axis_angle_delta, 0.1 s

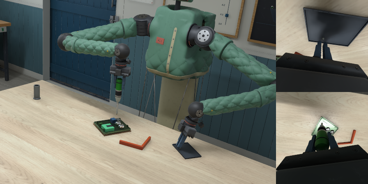R 585 -31 229, 1 0 -100, -33 94 0, 36. L 604 406 30, 24 -21 -95, 64 77 -1, 7. Base. Camera 2083 1066 898, -79 -51 -35, -57 82 9

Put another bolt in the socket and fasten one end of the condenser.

right position: -0.1 0.0 -0.2; gripper: 2.6
left position: 0.0 0.0 0.0; gripper: 0.9
base: 0.0 0.0 0.0
